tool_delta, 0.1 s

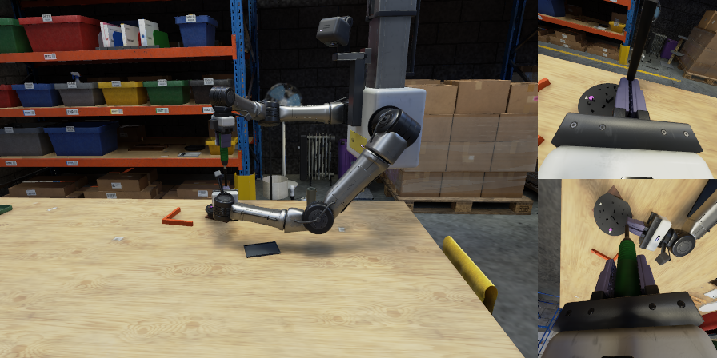R -179 262 1272, -4 100 -1, 56 1 -83, 30. L -180 455 1265, -7 0 100, 100 0 7, 3. Base. Camera 583, -1 31 95, 100 3 0

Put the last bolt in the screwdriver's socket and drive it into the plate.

R500500500499500500470 L501500499500500500503 B500500500
